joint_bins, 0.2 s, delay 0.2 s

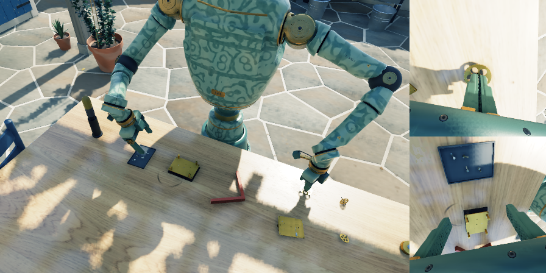R joints 36 32 -37 91 109 -124 -22, 423 -190 131, -22 32 -92, -96 -22 15, 90. L joints 41 79 -84 104 79 -57 -66, 288 449 39, 0 0 -100, -91 43 0, 2. Torso joints 397. Base. Camera 1051 320 983, -64 -26 -72, -41 91 3

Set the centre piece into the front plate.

128 128 128 128 128 128 128 208 130 133 130 135 131 123 130 0 128 128 128 128
